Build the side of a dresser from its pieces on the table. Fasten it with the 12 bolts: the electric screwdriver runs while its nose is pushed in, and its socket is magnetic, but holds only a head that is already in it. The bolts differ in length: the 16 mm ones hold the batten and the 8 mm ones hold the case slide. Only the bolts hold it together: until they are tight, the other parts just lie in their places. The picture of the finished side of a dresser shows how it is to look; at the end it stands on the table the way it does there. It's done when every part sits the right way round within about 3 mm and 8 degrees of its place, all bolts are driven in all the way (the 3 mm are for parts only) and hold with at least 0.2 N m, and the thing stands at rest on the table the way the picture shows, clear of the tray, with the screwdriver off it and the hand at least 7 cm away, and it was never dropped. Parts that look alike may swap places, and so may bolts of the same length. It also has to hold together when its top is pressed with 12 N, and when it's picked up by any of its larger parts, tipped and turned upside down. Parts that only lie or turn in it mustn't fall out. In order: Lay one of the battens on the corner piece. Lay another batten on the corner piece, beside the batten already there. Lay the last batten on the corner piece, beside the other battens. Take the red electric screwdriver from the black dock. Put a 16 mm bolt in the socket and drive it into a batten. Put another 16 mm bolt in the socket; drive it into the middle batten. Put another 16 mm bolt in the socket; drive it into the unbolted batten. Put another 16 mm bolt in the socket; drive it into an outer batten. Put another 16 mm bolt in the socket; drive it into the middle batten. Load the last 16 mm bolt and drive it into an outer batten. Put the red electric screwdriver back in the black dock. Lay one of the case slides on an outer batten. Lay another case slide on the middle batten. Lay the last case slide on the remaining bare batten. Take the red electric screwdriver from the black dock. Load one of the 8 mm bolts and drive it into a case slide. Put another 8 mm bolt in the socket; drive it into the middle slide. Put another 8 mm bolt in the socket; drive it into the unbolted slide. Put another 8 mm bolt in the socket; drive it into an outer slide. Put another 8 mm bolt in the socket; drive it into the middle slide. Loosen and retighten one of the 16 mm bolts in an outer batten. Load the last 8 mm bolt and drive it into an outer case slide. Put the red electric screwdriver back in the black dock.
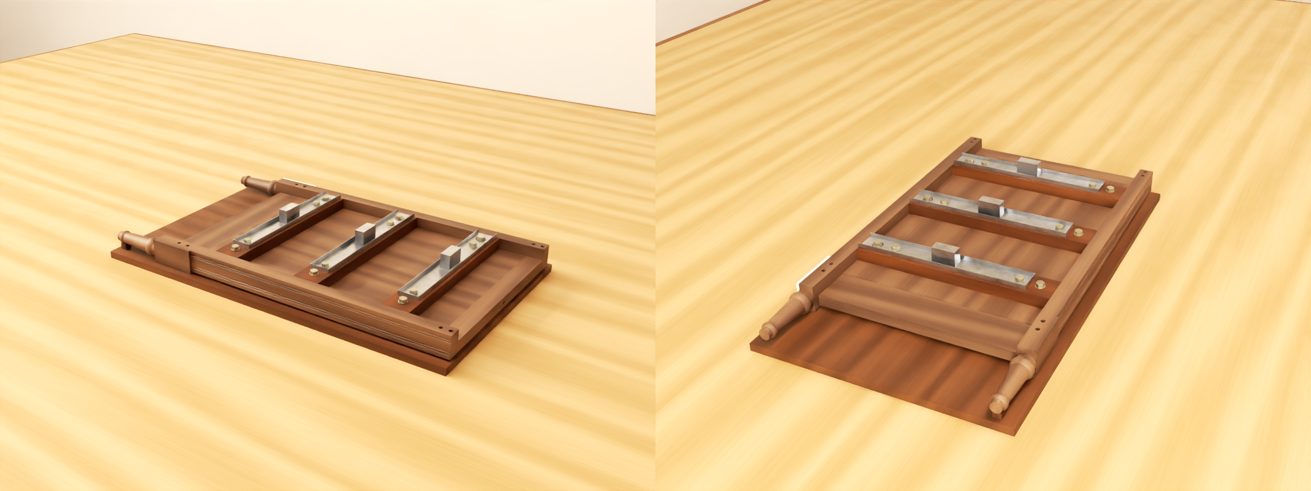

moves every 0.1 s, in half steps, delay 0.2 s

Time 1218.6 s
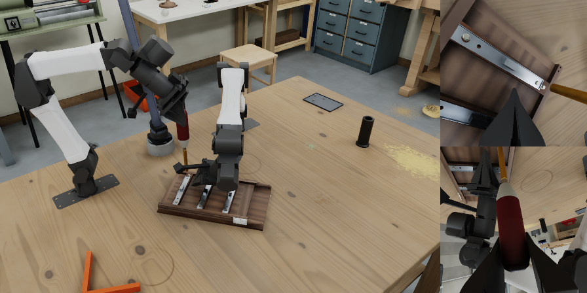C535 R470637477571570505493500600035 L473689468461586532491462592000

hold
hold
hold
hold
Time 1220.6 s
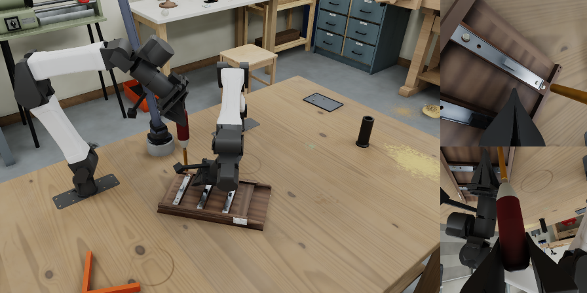C535 R470637477571570505493500600035 L473689468461586532491462592000

hold
hold
hold
hold
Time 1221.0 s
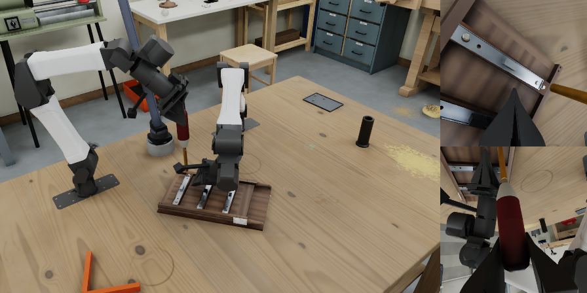C535 R470637477571570505493500600035 L473689468461586532491462592000

hold
hold
hold
hold
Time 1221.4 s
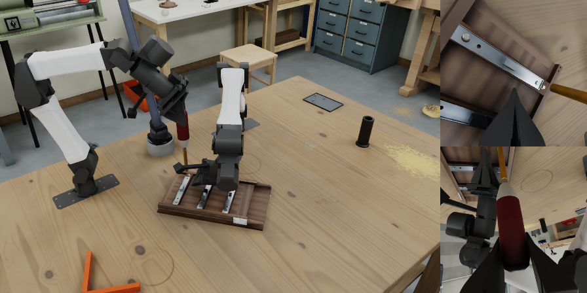C535 R470637477571570505493500600035 L473689468461586532491462592000

hold
hold
hold
hold
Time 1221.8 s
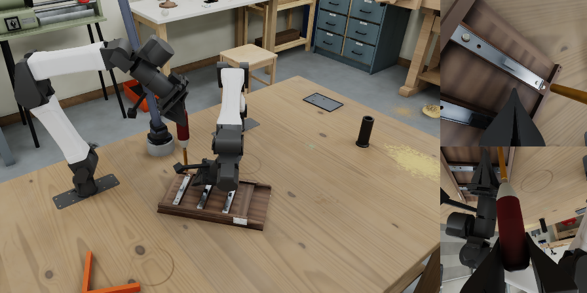C535 R470637477571570505493500600035 L473689468461586532491462592000

hold
hold
hold
hold
